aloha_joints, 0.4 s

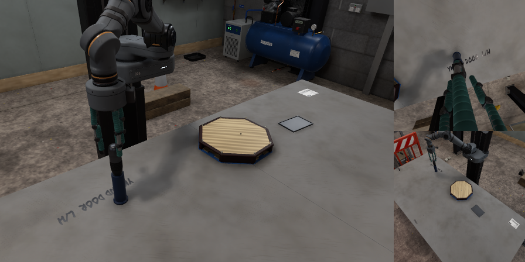R joints -21 74 50 65 -22 78 -99, 493 -312 216, 0 1 -100, 42 -91 -1, 57. Torso joints 799. Base. Camera 1184 -619 715, -63 58 -52, 66 75 4
[-0.370, 1.285, 0.868, 1.127, -0.380, 1.359, -1.732, 0.45, 0.799, 0.000, 0.000, 0.000]

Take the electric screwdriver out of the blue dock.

[-0.419, 1.334, 0.984, 1.151, -0.327, 1.181, -1.668, 0.43, 0.799, 0.000, 0.000, 0.000]
